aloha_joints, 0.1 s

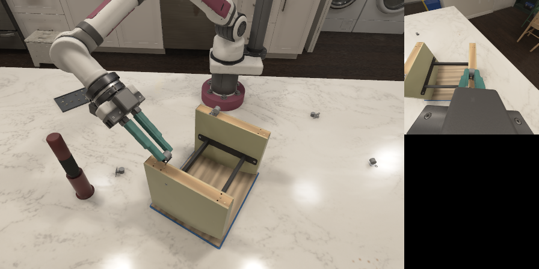R joints 40 46 68 21 98 -141, 483 -164 232, 39 67 -63, 84 -55 -5, 12. Camera 796 -96 610, -69 2 -72, -1 100 4
[0.700, 0.811, 1.186, 0.358, 1.709, -2.458, 0.15]

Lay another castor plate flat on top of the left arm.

[0.687, 0.850, 1.161, 0.360, 1.692, -2.524, 0.00]
